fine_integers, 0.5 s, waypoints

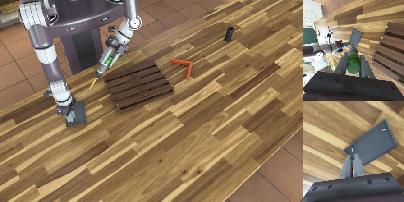R 419 -269 46, 0 0 -100, -73 68 0, 10. L 353 -30 231, 6 -70 -71, 10 71 -70, 33. Base. Camera 1205 -315 1022, -54 34 -77, 52 85 1
41904,-26894,4589,-12513,28800,-66,1000,35315,-3009,23084,1051,28248,-11542,3319,0,0,0

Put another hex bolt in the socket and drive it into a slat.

41424,-27333,2021,-11044,29383,84,700,35312,-2986,23162,1046,28225,-11594,0,0,-6,1
